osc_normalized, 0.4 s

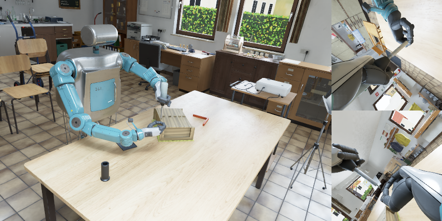R 601 26 216, -13 97 19, 99 12 2, 0, tips 18 40 106, 19 50 107, 6 44 66. L 655 40 352, 90 33 -28, -25 92 30, 0, tips 37 -65 102, 19 -34 72, 5 -34 71. Base. Camera 1308 -997 841, -51 76 -40, 80 59 10

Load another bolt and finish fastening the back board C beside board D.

[0.003, -0.062, -0.004, 0.000, 0.000, 0.000, 1.00, 0.000, -0.009, 0.003, -0.004, 0.017, 0.004, 0.000, 0.000, 0.010, -0.032, 0.074, -0.021, 0.005, 0.016, 0.041, 1.00, 0.000, 0.000, 0.000, 0.000, 0.000, 0.000, 0.000, 0.000, 0.000, 0.000, 0.000, 0.000]
